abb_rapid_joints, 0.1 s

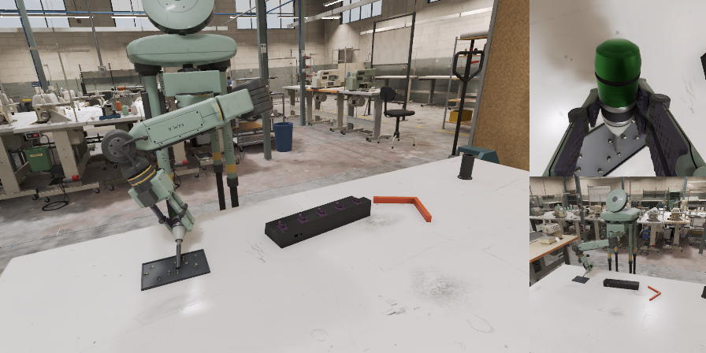R joints -22 106 97 110 81 102 119, 631 -153 61, 4 41 -91, 41 82 39, 37. Torso joints 599. Base. Camera 1355 -198 429, -87 35 -34, 39 92 -6
MoveAbsJ [-21.8,106.0,97.4,109.9,81.2,102.1,118.7], vmax, fine, tool0;
g_MoveTo 36.6;
Set_torso [599.3];
Set_base [0.0,0.0,0.0];

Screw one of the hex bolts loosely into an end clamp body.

MoveAbsJ [-21.4,105.8,97.6,108.7,81.0,102.4,119.7], vmax, fine, tool0;
g_MoveTo 20.3;
Set_base [-0.1,0.3,0.0];
